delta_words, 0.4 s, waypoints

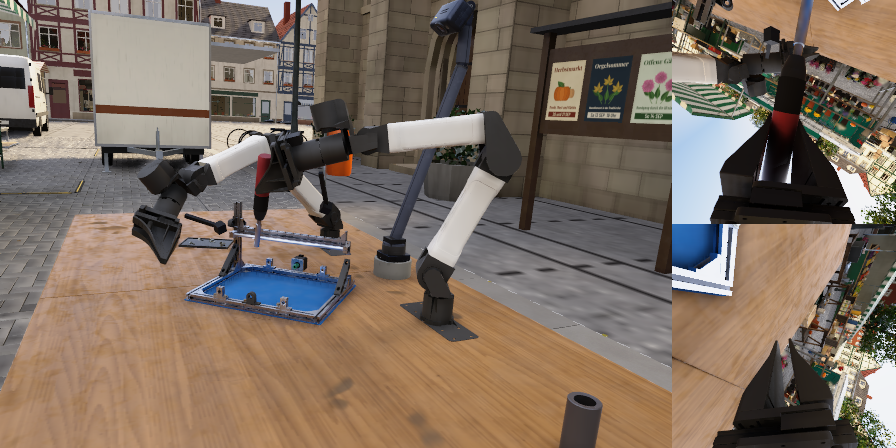R -350 313 1023, -8 52 -85, 28 -80 -52, 13. L -147 153 1037, -95 29 13, -5 27 -96, 31. Camera 408, 1 21 98, 100 -5 0

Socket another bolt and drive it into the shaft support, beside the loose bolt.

R left 83 down 27 away 121 tipaway 15 cw 13 L left 37 up 57 away 109 tipaway 22 cw 9 tipleft 4 close 10
